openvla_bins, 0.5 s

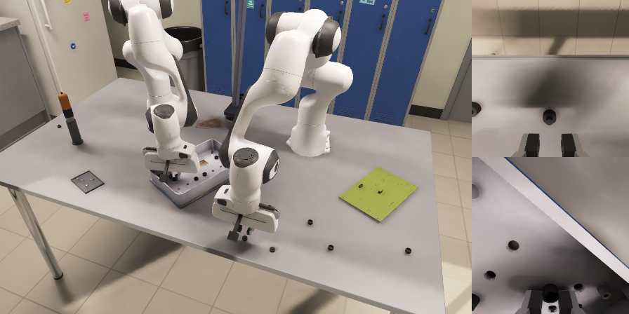R -234 72 1337, 1 80 59, -99 -8 12, 15. L 27 225 1100, 0 81 59, -93 -22 30, 21. Camera 880, -1 -81 -59

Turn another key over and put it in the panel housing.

128 128 128 128 128 128 0 129 142 140 129 128 128 66
